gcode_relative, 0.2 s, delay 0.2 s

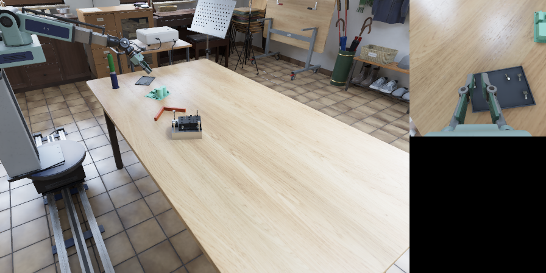R 730 -215 818, 51 -43 -74, -73 -68 -10, 15. Base. Camera 118 -1886 1428, 45 70 -55, 85 -53 1

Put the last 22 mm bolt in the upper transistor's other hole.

G91 G1 X0.0 Y0.3 Z-0.7
